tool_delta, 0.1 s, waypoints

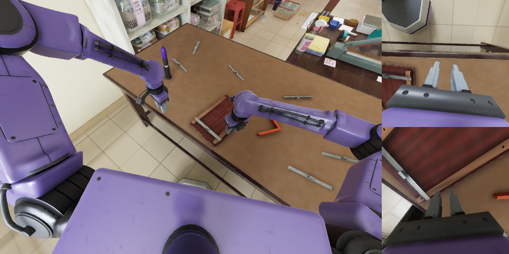R 197 573 297, 0 100 1, 94 0 34, 22. L -147 527 401, 0 100 0, -68 0 73, 30. Base. Camera 638, 0 88 48, 100 0 0

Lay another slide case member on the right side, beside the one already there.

R449580496500499541500 L500500499500500500500 B500500499
